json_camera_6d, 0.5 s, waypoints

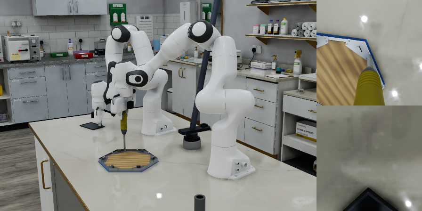R -383 122 2476, 2 97 23, -1 23 -97, 0. L -182 54 1959, -2 97 25, 42 -22 88, 34. Camera 707, -2 -97 -23
{"right": {"position": [-0.383, 0.122, 2.476], "rotation": [1.000, -0.016, -0.017, -0.013, 0.230, -0.973], "gripper": 0.000}, "left": {"position": [-0.182, 0.054, 1.959], "rotation": [-0.909, -0.117, 0.400, 0.417, -0.218, 0.883], "gripper": 0.034}}

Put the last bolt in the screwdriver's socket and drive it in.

{"right": {"position": [-0.394, 0.123, 2.476], "rotation": [1.000, -0.017, -0.018, -0.013, 0.230, -0.973], "gripper": 0.000}, "left": {"position": [-0.181, 0.056, 1.960], "rotation": [-0.910, -0.117, 0.398, 0.414, -0.216, 0.884], "gripper": 0.027}}
